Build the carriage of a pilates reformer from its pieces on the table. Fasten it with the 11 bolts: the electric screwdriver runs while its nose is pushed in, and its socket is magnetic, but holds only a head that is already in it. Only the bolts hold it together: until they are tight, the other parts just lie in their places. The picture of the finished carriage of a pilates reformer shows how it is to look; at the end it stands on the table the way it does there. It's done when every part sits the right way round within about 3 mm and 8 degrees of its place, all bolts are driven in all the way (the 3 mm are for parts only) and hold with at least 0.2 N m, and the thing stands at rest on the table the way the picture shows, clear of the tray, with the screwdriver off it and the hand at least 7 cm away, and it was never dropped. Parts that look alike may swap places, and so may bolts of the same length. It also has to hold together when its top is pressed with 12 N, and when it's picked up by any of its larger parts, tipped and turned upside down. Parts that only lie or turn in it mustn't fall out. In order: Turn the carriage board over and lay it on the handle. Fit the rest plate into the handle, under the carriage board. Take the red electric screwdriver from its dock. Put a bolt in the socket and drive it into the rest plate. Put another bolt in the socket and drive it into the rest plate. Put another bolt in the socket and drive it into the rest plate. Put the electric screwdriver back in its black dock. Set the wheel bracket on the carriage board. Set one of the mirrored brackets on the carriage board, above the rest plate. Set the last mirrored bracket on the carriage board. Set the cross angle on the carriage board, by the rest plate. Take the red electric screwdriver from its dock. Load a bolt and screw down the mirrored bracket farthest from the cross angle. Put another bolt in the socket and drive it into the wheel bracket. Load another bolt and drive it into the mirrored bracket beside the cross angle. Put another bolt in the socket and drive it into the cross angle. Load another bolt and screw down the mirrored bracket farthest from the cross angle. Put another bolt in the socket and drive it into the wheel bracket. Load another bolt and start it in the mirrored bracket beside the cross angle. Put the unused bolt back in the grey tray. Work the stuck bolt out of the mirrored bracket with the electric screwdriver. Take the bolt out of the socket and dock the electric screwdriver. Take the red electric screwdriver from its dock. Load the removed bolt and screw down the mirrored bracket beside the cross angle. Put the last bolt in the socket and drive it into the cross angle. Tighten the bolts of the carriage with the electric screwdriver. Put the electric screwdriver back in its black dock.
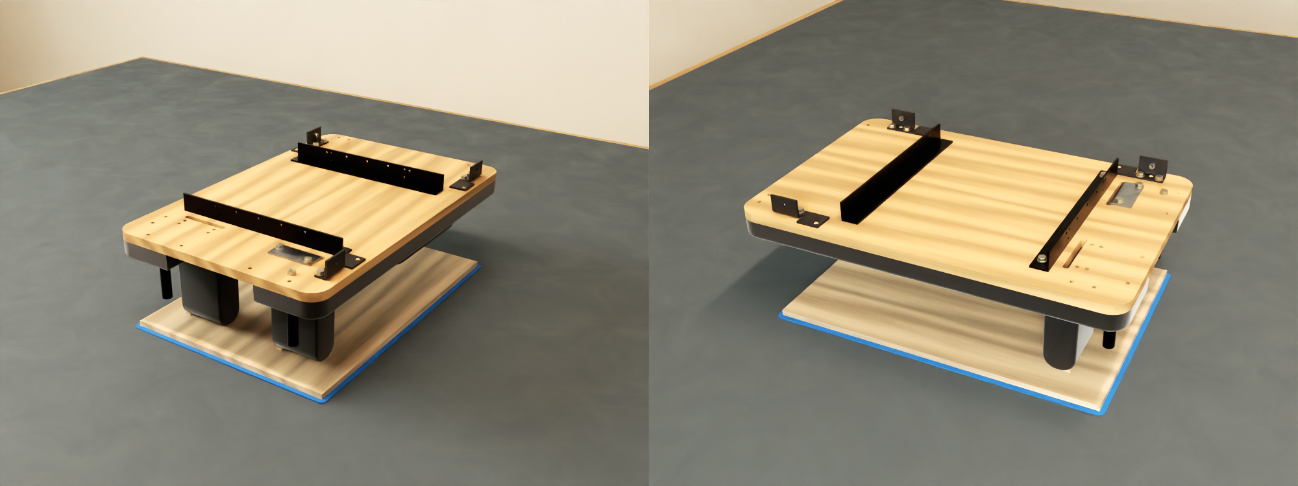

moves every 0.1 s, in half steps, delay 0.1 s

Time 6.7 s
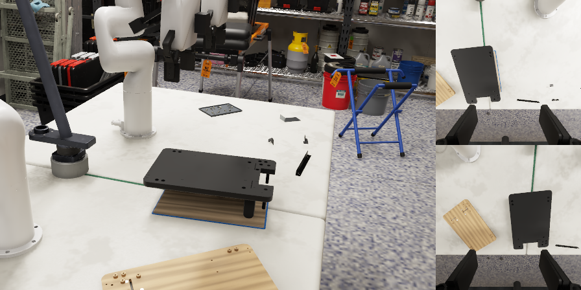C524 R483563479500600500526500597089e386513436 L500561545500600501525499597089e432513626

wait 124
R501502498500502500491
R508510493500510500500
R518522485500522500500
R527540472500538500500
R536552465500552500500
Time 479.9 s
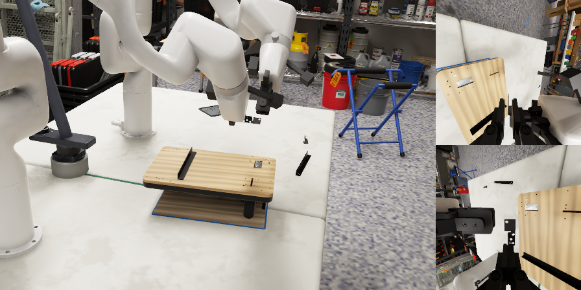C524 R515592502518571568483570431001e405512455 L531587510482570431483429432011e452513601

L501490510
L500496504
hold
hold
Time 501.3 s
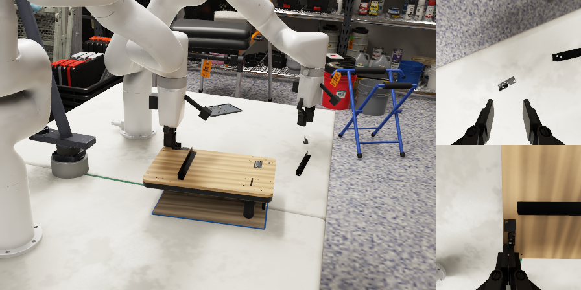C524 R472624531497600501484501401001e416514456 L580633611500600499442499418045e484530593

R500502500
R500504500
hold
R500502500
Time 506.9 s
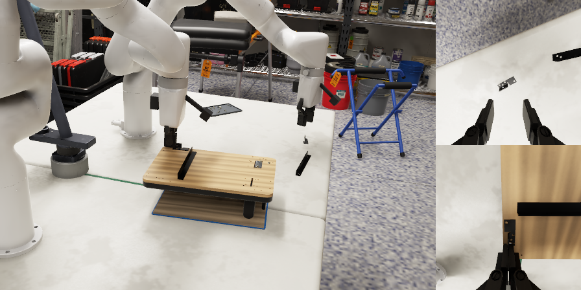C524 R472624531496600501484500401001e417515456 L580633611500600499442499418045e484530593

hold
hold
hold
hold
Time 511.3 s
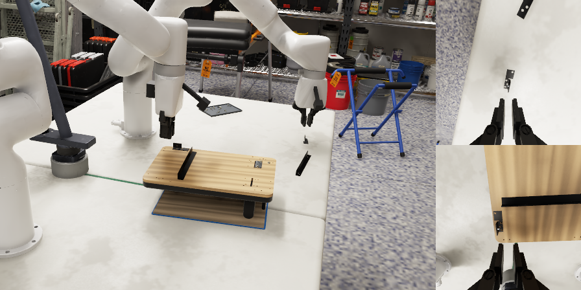C524 R469614520496600502474500404028e386514469 L583638617499600500400499501011e489532600

R461504411500528500500 L501518503498516499500
R462510400500530500500 L501518503
R461514399499530502500 L500512500
R461512402499528502500
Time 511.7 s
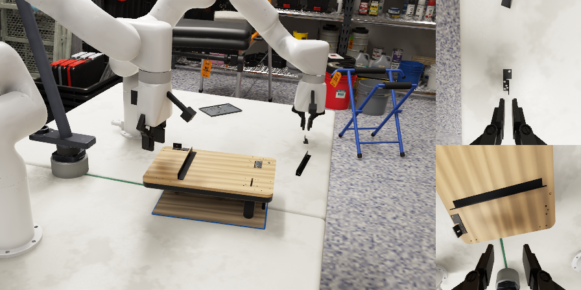C524 R461616500497600503454501411045e366520470 L583642618499600499400499508011e490534601

R460510404497528501500
R460510401497530501500e431544512
R460510401499530502500
R459512398499530502500
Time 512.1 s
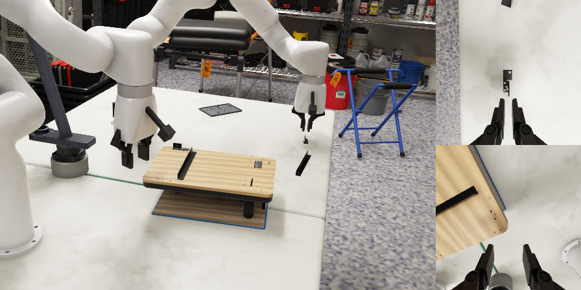C524 R454617482498600503439501421045e352529472 L583642618499600499400499508011e490533601

R460510401497528501500
R461510402497528501500
R461510402497528501500
R461510402497528501500e489542551
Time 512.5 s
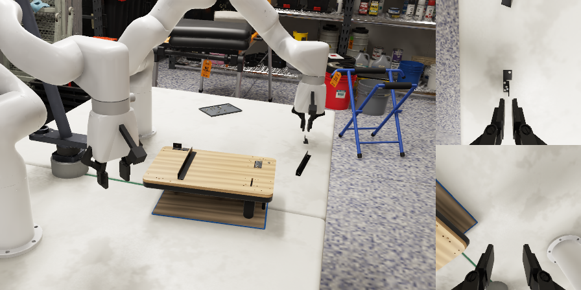C524 R445620459499600503422501437045e343539476 L583642618499600499400499508011e490533601

R462512400497530501500
R461514402497530501500
R460514401496530502500
R461510402496528502500
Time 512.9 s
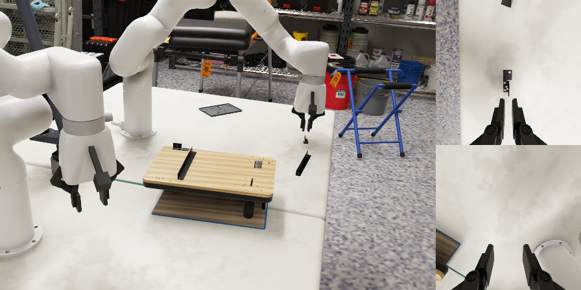C524 R438622441500600504412502453045e346544489 L583642618499600499400499508011e490533601

R460512397496530502500
R463510396496530502500
R462508398496528502500
R462506400495528501500
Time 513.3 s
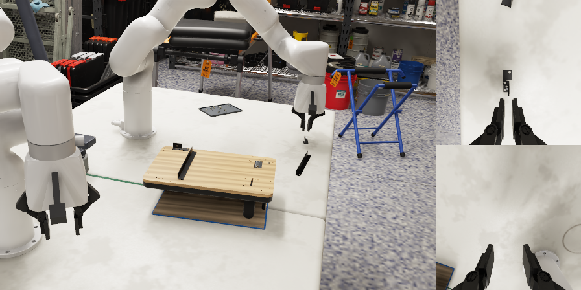C524 R431624421500600504404501473045e364533494 L583642618499600499400499508011e490533601

R462508398495530501500
R462508400496530502500
R461510399496530502500
R460510397495530501500
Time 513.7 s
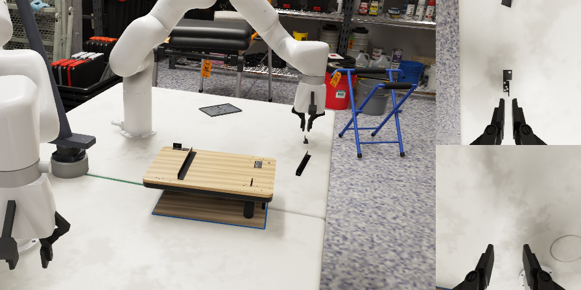C524 R423626400500600503400501494045e382519482 L583642618499600499400499508011e490533601

R459510398496528502500
R458512396497528501500
R458512396497530501500
R462512398496530502500
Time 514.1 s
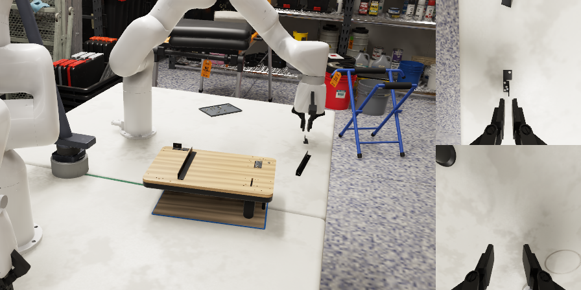C524 R415629379501600503401501514045e392512462 L583642618499600499400499508011e490533601

R464510394496530502500
R463512399499528502500
R461510399497528501500
R460510404497528501500
